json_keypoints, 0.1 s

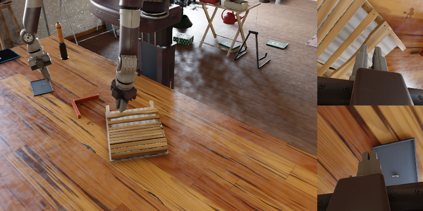R 445 -163 76, -10 23 -97, 87 -45 -20, 2. L 404 324 123, 0 -25 -97, -2 -97 25, 13. Base. Camera 1026 1089 825, -60 -55 -58, -67 74 0
{"right": {"points": [457.1, -190.6, 191.9, 435.1, -158.4, 77.9, 453.9, -168.0, 73.6]}, "left": {"points": [403.7, 355.0, 239.2, 403.6, 308.5, 127.4, 404.1, 340.5, 119.0]}, "base": [0.0, 0.0, 0.000]}

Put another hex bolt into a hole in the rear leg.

{"right": {"points": [461.7, -180.5, 197.6, 443.8, -137.4, 86.6, 456.6, -151.9, 80.8]}, "left": {"points": [416.5, 321.0, 242.9, 412.3, 265.7, 135.2, 420.2, 295.9, 124.5]}, "base": [0.1, -0.2, 0.000]}
